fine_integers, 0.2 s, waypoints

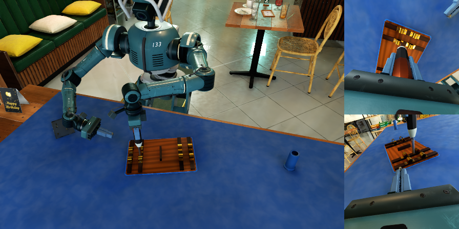R 489 -56 822, -9 95 -30, 99 10 3, 2. L 531 116 919, 0 0 -100, -89 -45 0, 30. Base. Camera 1201 518 1663, -72 -26 -64, -32 95 -3
48936,-5577,82250,-13310,-15025,-10153,156,53138,11631,91926,26750,-16433,94,3047,0,0,0

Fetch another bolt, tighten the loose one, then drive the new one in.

48982,-5568,82209,-13313,-15025,-10147,0,53141,11638,91526,26725,-16446,91,0,5,4,0
